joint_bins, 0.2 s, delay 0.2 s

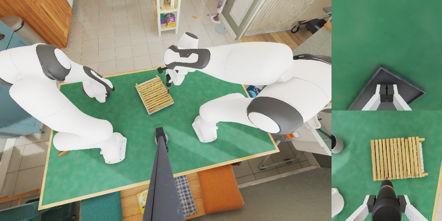R joints 9 -31 22 158 44 52 -101, 358 -130 271, -7 39 -92, 98 19 0, 36. L joints -4 23 -2 148 4 9 -102, 486 414 18, 0 0 -100, -100 2 0, 2. Camera -105 -11 887, 35 -7 -93, -21 -98 0

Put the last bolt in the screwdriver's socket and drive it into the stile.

128 128 128 128 128 128 128 0 128 128 128 128 128 128 128 14
